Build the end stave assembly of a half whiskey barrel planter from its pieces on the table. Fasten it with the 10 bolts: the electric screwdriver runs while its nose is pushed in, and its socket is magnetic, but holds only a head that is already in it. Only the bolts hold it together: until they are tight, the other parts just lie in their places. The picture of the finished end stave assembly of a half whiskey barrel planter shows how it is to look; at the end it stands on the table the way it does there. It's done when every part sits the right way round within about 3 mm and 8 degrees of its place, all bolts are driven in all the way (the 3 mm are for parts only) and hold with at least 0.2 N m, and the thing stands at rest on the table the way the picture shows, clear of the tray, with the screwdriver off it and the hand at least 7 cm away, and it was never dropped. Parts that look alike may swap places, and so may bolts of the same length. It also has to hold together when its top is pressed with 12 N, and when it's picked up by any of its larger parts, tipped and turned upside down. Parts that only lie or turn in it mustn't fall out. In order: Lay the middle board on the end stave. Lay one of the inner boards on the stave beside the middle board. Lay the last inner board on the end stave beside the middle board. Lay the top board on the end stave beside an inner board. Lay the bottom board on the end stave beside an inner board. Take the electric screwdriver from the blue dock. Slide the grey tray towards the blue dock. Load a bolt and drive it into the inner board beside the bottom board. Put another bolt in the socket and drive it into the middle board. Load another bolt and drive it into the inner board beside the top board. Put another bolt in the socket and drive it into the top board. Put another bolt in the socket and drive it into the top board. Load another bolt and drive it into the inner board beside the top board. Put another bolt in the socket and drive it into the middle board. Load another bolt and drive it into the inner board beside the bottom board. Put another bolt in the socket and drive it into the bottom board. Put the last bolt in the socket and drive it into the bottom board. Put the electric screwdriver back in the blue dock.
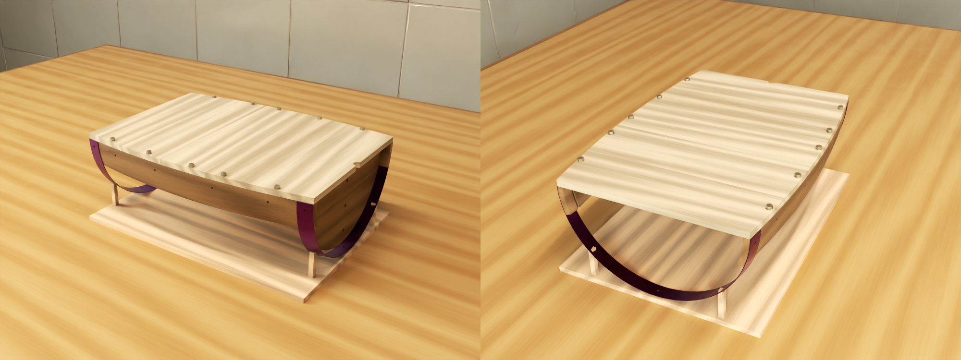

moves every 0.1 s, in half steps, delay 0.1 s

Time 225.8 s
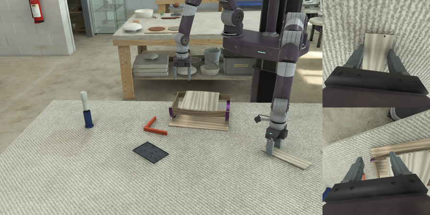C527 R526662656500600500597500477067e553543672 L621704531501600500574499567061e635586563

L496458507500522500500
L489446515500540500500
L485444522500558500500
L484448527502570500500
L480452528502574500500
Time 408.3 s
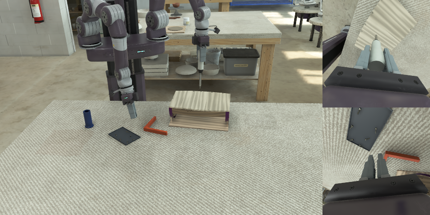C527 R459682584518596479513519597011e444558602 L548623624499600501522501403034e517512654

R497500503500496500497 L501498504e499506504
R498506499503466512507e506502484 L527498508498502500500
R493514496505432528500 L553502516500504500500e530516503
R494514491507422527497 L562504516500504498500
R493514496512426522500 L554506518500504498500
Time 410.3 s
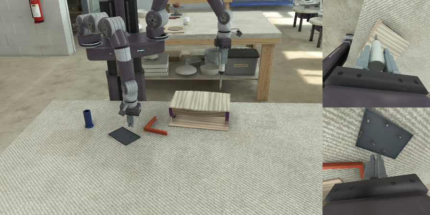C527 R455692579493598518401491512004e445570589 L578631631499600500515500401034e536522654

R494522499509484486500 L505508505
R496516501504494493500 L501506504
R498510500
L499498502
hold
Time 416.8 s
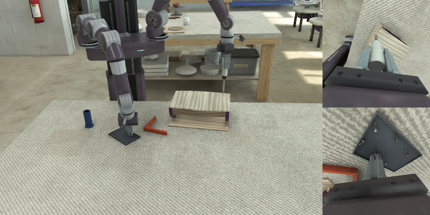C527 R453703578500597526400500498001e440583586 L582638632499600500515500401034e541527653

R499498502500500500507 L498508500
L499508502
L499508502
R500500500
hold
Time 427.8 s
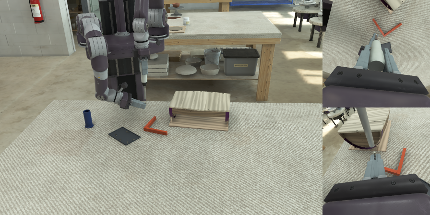C527 R473677604591540506506501400002e426588582 L474630604500600501531501405034e484514641

L500516502500508498500
L500518502498508500500
L500512502
L500508502
L499504502
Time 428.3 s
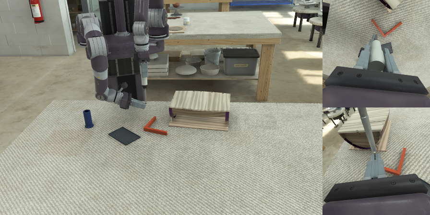C527 R473677604591540506506501400002e426588582 L474634604500600500526500404034e483516639

L499502502500498500500
L497500503500494500500
L498498500500492500500
L500498500500492500500
L502498500500494500500
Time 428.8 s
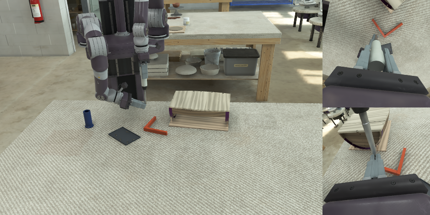C527 R473677604591540506506501400002e426588582 L474635604500600500530500405034e482517638

L502498501500496500500
L503498503
L502498508500498500500
L498498507500496500500
L495498503
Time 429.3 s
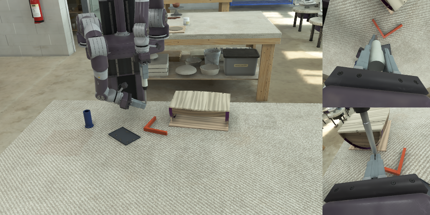C527 R473677604591540506506501400002e426588582 L475636604500600501534501406034e483517637

L496498501500498500500
L498498499
L500498498
L502500500500504502500
R501496504500500498500 L502500501499506502500
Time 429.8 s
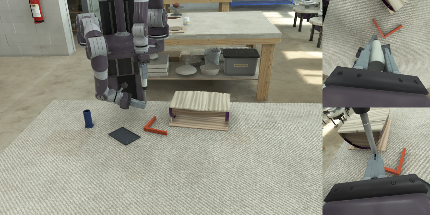C527 R473677604591540505506501400002e426588582 L474636604501600501535501406034e482518637

L499498504498506500500
hold
hold
hold
hold
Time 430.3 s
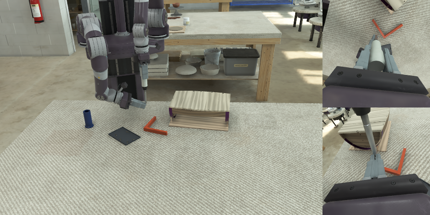C527 R473677604592540505506501400002e426589582 L474636604500600501532501405034e482518637

hold
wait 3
R500500502500500500515
R500500502500500500506
R500498502498500500497
hold
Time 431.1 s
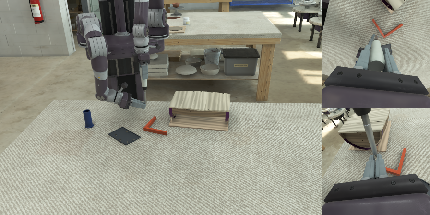C527 R473677604592540505506500400009e426589582 L474636604500600500532500405034e482518637

R499498502500500500497
hold
R500500500500500500497
hold
R499498502 L500496502
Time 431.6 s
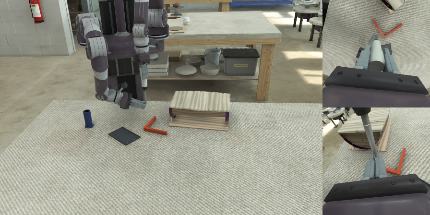C527 R473677604592540505506500400006e426589582 L474636604500600500532500405034e482518637

R490498502 L505486503
R481498498496500501500 L513476501500502500500
R466500494483500508500 L534464494
R452502489471498517500 L559456488500504500500
R448502482455492527500 L581460485500504500500
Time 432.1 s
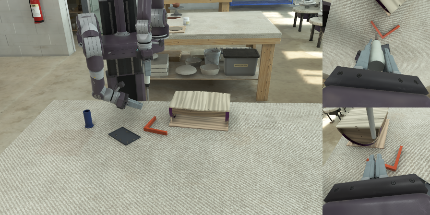C527 R467677603590544502506492401006e421588581 L480630603500600501530501405034e485515640

R451500477444486534500 L593470484500504498500
R454500472440480539500 L599476482500506498500
R456502470440476541500 L599480482500506498500
R457502467442470543500 L598484480500504498500
R460502464443464545500 L600488480500504498500
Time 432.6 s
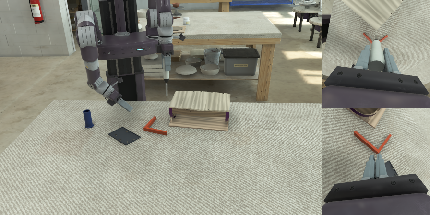C527 R454678595572568485532448421006e417576580 L505624598499600501526501403034e497512641

R462504464445458546500 L600492480500506498500
R466504463450456547500 L598494480499506496500
R468506462454452548500 L598496480497504497500
R471510464456450548500 L598500480498504499500
R475514465460448547500 L600504480500506498500
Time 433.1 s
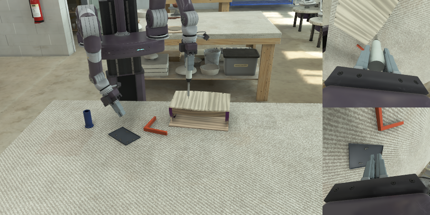C527 R444680585548584473580446473006e421566582 L533623591499600500521501402034e510516637

R477520464466446547500 L598508480500506498500
R480526468471446548500 L594514479500504498500
R481530474474446547500 L590518480500504498500
R485534479479448542500 L580520483498504499500
R488538484484452537500 L567520486497504497500
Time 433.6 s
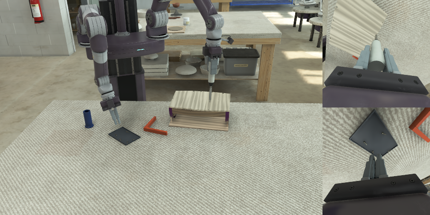C527 R439687576526590466594485531006e427566584 L559627585498600501516501401034e525526631

R489536490492466525500 L547522491
R493532496497480511500 L532520494500502498500
R496522499 L516514498
R496512501 L504510501
R498504500500500498500
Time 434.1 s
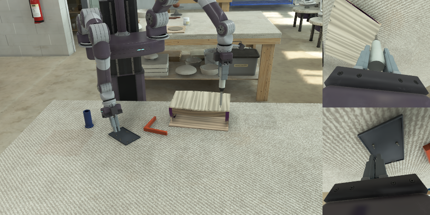C527 R437696574520592466585501552006e429574584 L569633583499600500514500401034e533535627

hold
hold
hold
L498496500
hold
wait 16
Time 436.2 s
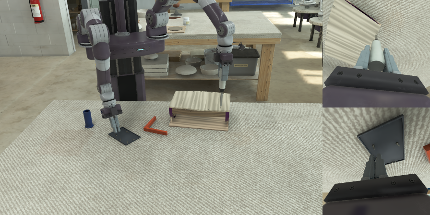C527 R437696574521592466585500552006e428575584 L569634583499600500514500401034e534536627

hold
hold
hold
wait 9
R497504503500496500500 L499500502
R497512503500488500500 L502504501
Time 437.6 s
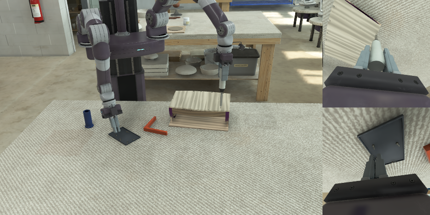C527 R437696574521592466585500552006e428575584 L569634583499600500514500401034e534536627

R496518501500486500500 L502506501
R496524501500488500500 L499506502
R499522502 L497504503
R499514502500498500500 L497502503
R499506502 L497500503
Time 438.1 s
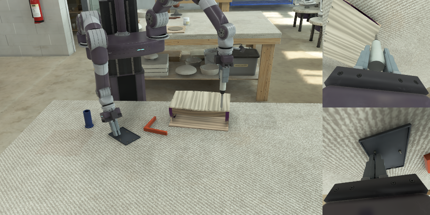C527 R437702574524592468580500560006e426580583 L570636583500600500514500401034e534537626

R498502500 L497502503
R498502500
hold
hold
hold
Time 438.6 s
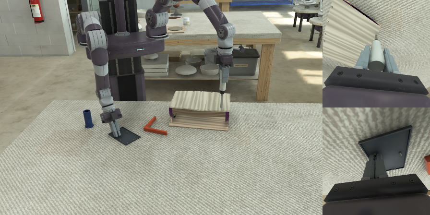C527 R437703574524592469579500561006e426581583 L570636583500600500514500401034e534537626

hold
hold
hold
R498500500
R498498500
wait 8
L497500505
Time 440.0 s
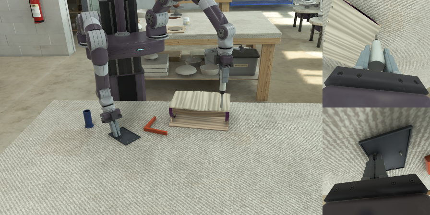C527 R437703574523592469580500561006e426581583 L570636583500600500514500401034e534537626

L495502505
L495502505
L495500505
hold
L497494503
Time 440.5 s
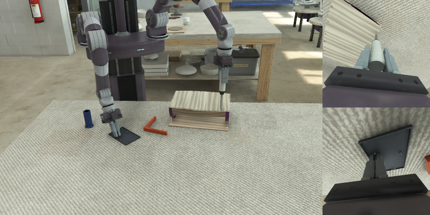C527 R437703574523592469580500561006e426581583 L570637584500600500514500401034e534537627

L498496500
L500498498
hold
hold
hold
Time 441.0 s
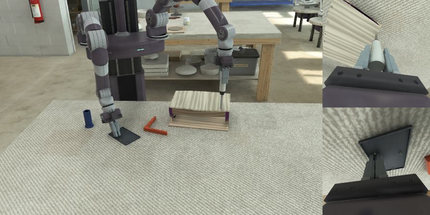C527 R437703574523592469580500561006e426581583 L570637583499600500514500401034e535538626

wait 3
R498498500500500500497 L498498500
L499500502
L497502503
L497504503
L499506502
